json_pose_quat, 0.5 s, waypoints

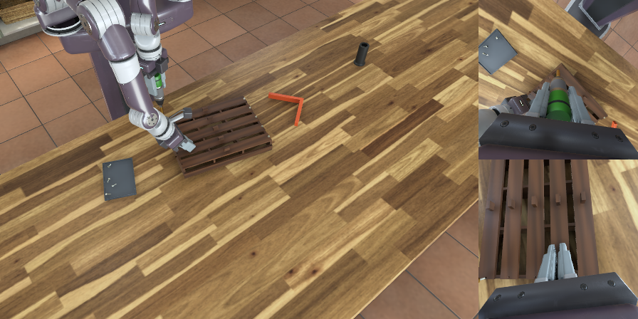R 445 9 61, 0 53 -85, 100 0 0, 8. L 293 -14 200, 0 0 -100, -50 87 0, 33. Base. Camera 1247 -292 1022, -54 33 -77, 51 86 1
{"right": {"position": [0.445, 0.009, 0.061], "rotation": [0.196, -0.680, -0.679, -0.196], "gripper": 0.008}, "left": {"position": [0.293, -0.014, 0.200], "rotation": [0.002, -0.256, 0.967, -0.001], "gripper": 0.033}, "base": [0.000, 0.000, 0.000]}

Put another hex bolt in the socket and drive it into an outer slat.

{"right": {"position": [0.444, 0.009, 0.058], "rotation": [0.196, -0.680, -0.679, -0.194], "gripper": 0.009}, "left": {"position": [0.293, -0.014, 0.197], "rotation": [0.002, -0.256, 0.967, -0.002], "gripper": 0.001}}
